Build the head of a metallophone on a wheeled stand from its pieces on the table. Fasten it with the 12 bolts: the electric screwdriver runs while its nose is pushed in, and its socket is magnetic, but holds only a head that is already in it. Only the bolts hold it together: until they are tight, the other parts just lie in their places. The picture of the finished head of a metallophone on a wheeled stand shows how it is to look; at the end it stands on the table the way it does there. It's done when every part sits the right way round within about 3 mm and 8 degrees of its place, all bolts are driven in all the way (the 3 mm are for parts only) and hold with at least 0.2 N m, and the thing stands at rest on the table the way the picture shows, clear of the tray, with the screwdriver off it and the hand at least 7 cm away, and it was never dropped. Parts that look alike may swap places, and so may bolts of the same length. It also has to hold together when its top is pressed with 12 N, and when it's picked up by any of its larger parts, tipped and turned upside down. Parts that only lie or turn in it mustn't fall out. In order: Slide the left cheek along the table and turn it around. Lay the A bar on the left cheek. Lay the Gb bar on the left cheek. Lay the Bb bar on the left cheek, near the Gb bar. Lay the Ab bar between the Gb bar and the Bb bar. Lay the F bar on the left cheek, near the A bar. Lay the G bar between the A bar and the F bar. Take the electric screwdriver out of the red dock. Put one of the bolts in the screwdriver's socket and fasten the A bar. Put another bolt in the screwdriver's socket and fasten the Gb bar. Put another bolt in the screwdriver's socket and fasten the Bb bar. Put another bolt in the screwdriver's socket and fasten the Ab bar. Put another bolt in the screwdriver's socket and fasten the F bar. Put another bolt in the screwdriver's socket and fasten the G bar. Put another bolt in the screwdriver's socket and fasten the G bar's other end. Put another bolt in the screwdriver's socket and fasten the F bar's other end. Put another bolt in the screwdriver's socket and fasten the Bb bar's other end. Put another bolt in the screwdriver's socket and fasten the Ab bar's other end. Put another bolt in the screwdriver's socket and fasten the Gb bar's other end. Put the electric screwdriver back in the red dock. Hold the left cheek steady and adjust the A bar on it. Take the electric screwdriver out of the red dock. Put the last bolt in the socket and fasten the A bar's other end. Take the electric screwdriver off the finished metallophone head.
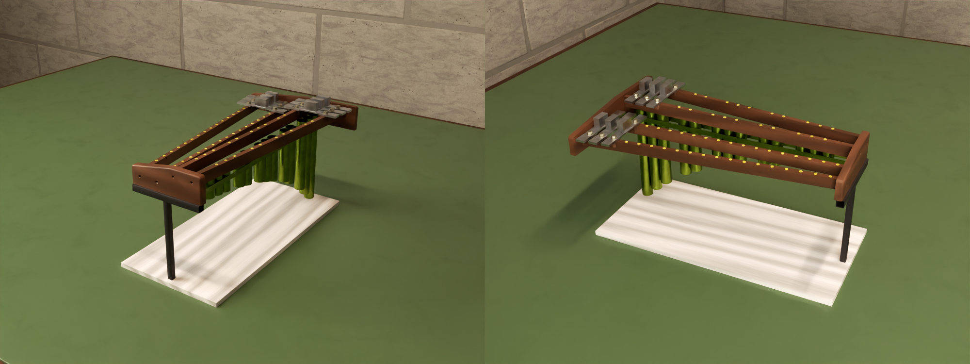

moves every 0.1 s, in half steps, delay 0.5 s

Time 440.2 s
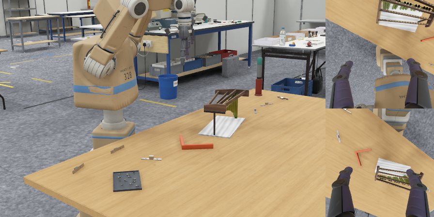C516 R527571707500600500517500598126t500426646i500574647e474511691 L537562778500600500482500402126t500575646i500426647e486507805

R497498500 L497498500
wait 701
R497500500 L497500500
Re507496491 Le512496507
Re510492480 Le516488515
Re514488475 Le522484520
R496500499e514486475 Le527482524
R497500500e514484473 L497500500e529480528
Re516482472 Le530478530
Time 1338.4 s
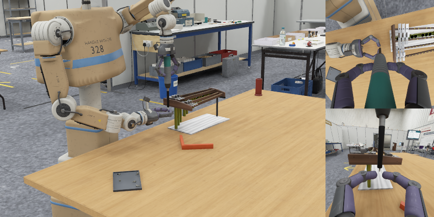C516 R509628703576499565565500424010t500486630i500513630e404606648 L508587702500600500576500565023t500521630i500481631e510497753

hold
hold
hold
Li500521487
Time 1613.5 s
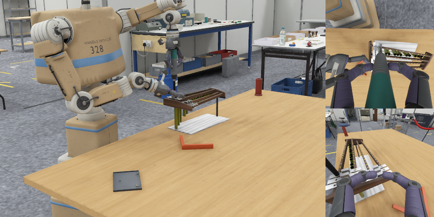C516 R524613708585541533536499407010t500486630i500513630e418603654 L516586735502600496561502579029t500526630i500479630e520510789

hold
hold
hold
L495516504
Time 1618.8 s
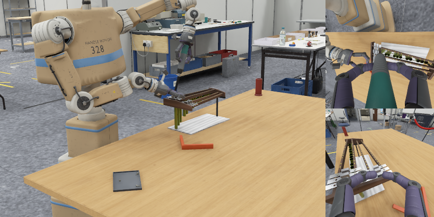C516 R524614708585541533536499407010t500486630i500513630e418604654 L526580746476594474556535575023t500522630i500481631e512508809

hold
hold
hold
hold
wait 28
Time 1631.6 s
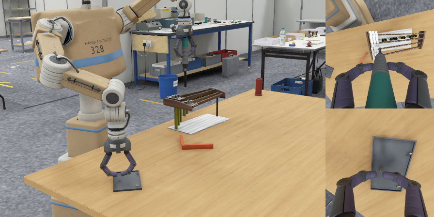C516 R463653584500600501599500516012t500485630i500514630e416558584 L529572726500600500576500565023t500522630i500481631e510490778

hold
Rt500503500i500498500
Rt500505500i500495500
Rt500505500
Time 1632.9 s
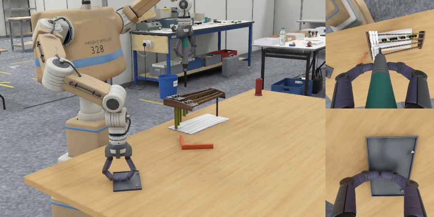C516 R463657584500600501600500506001t500491631i500509631e417561586 L529572726500600500576500565023t500522630i500481631e510490778

hold
hold
hold
hold
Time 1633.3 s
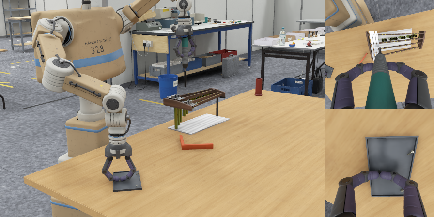C516 R463657584500600501600500506001t500490630i500508630e417561586 L529572726500600500576500565023t500522630i500481631e510490778

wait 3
R498494503500490500500
R498490503500476500500
R499490502500456500500
R500492503500440500500
R500494503500430500500e514486498
R500494503500426500500
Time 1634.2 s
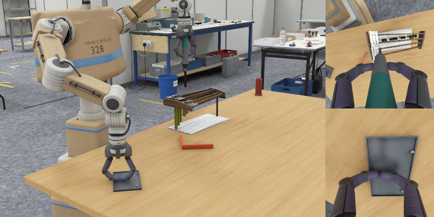C516 R463657584499600501599500511001t500491630i500508630e417561586 L529572726500600500576500565023t500522630i500481631e510490778

R499496502500422500500
R498498503500420500500
R498498503500422500500
R498498503500420500500
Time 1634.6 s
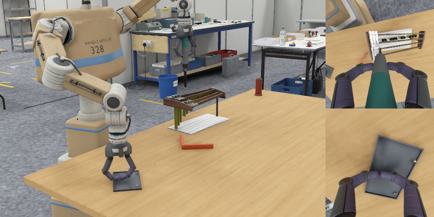C516 R464656584499600501588500547001t500491630i500508631e418559585 L529572726500600500576500565023t500522630i500481631e510490778

R499498502498426499500
R500498503498432499500
R500500503500448500500
R499504504500464500500
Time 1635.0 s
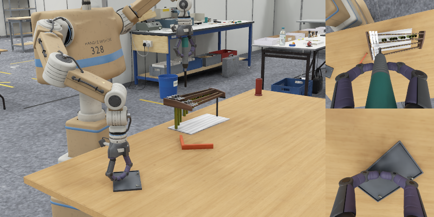C516 R463656584499600501542500591001t500491630i500508631e419557585 L529572726501600500576500565023t500522630i500481631e510490778

R499504504500480500500t500501499i500498499
R498500503t500499500i500501500
Rt500497500i500503500
R499498502t500495500i500505500
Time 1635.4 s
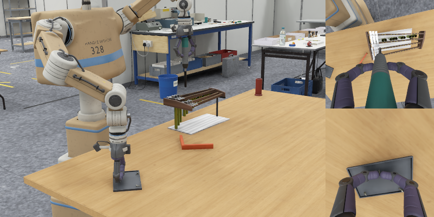C516 R464657584499600500500500600001t500491630i500508631e420555585 L529572726500600500576500565023t500522630i500481631e510491778

Rt500496500
Ri500503500
Ri500502500
hold
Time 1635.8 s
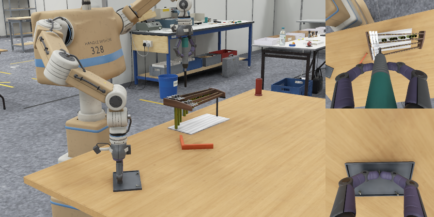C516 R464658585499600500494500600004t500489630i500510630e420555585 L529572726500600500576500565023t500522630i500481631e510491778

hold
Rt500501500i500499500
R493486502e501488498
R490472503
R490474503
hold
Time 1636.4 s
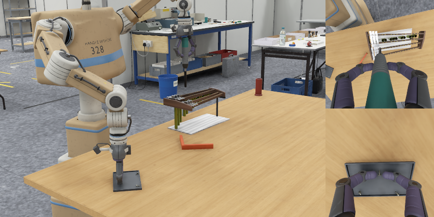C516 R464658585499600500494500600012t500486630i500514630e420555585 L529572726500600500576500565023t500522630i500481631e510491778

hold
R499496502
hold
hold
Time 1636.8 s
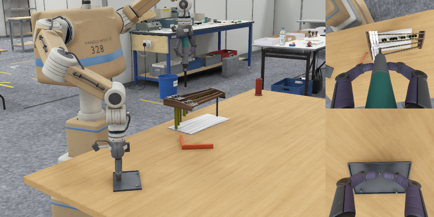C516 R462654585499600500494500600010t500487630i500513630e419553583 L529572726500600500576500565023t500522630i500481631e510490778

hold
hold
hold
hold
hold
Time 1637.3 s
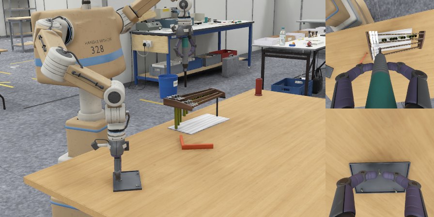C516 R462654585499600500494500600010t500487630i500513630e419552583 L529572726500600500576500565023t500522630i500481631e510490778

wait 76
R511498511500488500500
R529498525500472500500
R548496540500456500500
R559494551498446499500
R559494551498446499500
R547496544500454500500
R530496530500470500500
R513496513
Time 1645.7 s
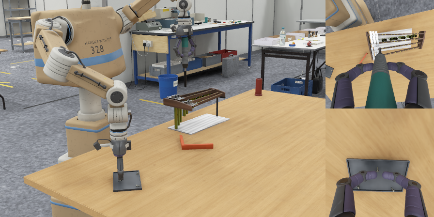C516 R468654589499600500476499597010t500487630i500513630e424553586 L529572726501600500576500565023t500522630i500481631e510490778

hold
hold
hold
hold
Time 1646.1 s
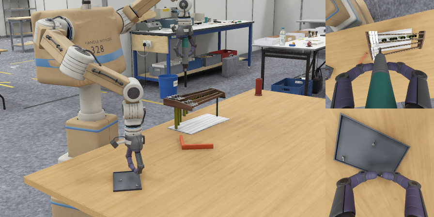C516 R478654597499600500448499585010t500487630i500513630e434553592 L529572726500600500576500565023t500522631i500481631e510490778

hold
hold
hold
hold
hold
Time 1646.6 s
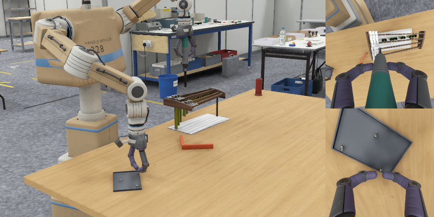C516 R479654598499600500445500584010t500487630i500513630e435553592 L529572726500600500576500565023t500522631i500481631e510490778

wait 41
Rt500498500i500502500
R496498502500490500500
R495498504500476500500
R495498504500468500500
R493500502500468500500
R496506502500478500500
R499512502
R499510502
hold
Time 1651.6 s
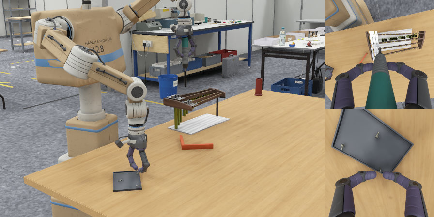C516 R478654598499600500436500577013t500485630i500515630e435552592 L529572726500600500576500565023t500522631i500481631e510490778

hold
Rt500506500i500495500
hold
hold
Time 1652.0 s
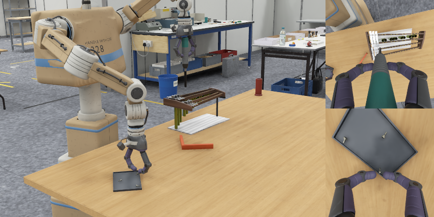C516 R478657598499600500427499568013t500485630i500515630e435553593 L529572726500600500576500565023t500522631i500481631e510490778

Rt500503500i500495500
Rt500503500i500495500
Rt500503500i500495500
Rt500499499i500499499
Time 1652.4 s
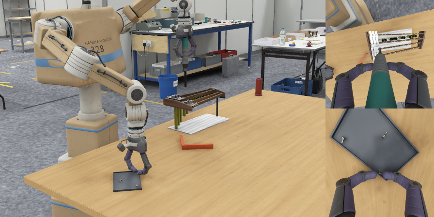C516 R478657598499600500427500568006t500489630i500512631e435554593 L529572726500600500576500565023t500522631i500481631e510490778

Rt500501498i500496497
Rt500502498i500495496
Rt500503499
hold
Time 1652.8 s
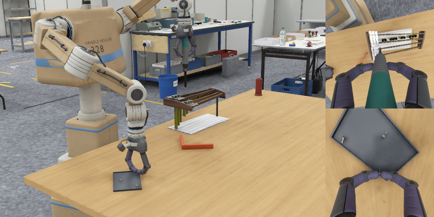C516 R478657598499600500427500568001t500491630i500508631e435553593 L529572726500600500576500565023t500522631i500481631e510490778

Ri500497499
hold
hold
hold
